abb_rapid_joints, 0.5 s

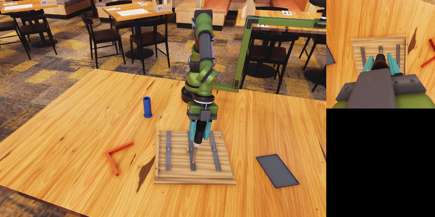R joints -10 25 4 88 -22 59 -23, 505 102 181, 30 1 -96, 39 -92 11, 39. Camera 1059 164 720, -75 -26 -60, -31 95 -2
MoveAbsJ [-9.9,25.0,3.8,88.1,-21.9,58.8,-23.1], vmax, fine, tool0;
g_MoveTo 39.0;

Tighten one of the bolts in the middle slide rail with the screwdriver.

MoveAbsJ [-30.0,18.0,-5.3,105.4,-44.9,43.2,12.3], vmax, fine, tool0;
g_MoveTo 29.2;
